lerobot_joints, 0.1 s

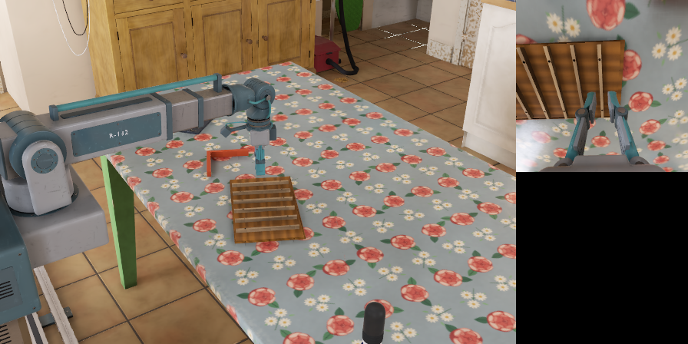R joints -6 86 72 73 0 -86 32, 652 62 65, 1 0 -100, 44 90 0, 20. Torso joints 605. Base. Camera -121 -1233 914, 44 75 -50, 86 -52 -2
{"j1.pos": -5.8, "j2.pos": 86.0, "j3.pos": 71.9, "j4.pos": 73.3, "j5.pos": 0.0, "j6.pos": -86.0, "j7.pos": 32.1, "grip.pos": 21, "t1.pos": 605.0, "forward.pos": 0.0, "left.pos": 0.0, "turn_left.pos": 0.0}

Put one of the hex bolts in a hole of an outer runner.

{"j1.pos": -6.0, "j2.pos": 86.1, "j3.pos": 71.7, "j4.pos": 73.1, "j5.pos": -0.1, "j6.pos": -86.0, "j7.pos": 32.3, "grip.pos": 21, "t1.pos": 605.0, "forward.pos": 0.5, "left.pos": 21.3, "turn_left.pos": 0.0}
